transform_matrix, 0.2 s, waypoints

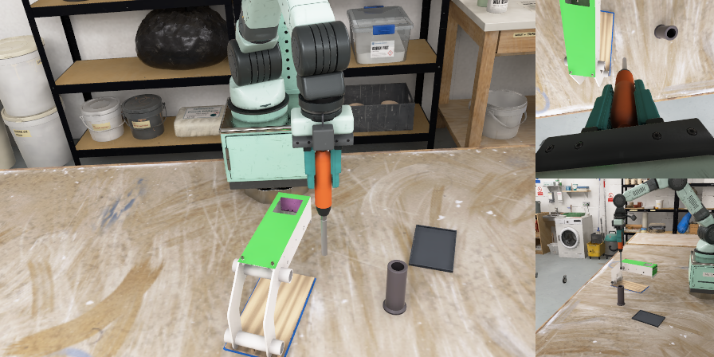R 516 115 1109, 0 0 -100, -1 100 0, 29. Camera 1247 88 1579, -84 -8 -54, -4 100 -8
matrix: -1.000 -0.007 0.002 0.516 -0.007 1.000 -0.002 0.115 -0.002 -0.002 -1.000 1.109; gripper: 0.029

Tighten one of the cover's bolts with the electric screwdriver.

matrix: -0.962 -0.274 0.002 0.525 -0.274 0.962 -0.001 0.077 -0.002 -0.002 -1.000 1.122; gripper: 0.000
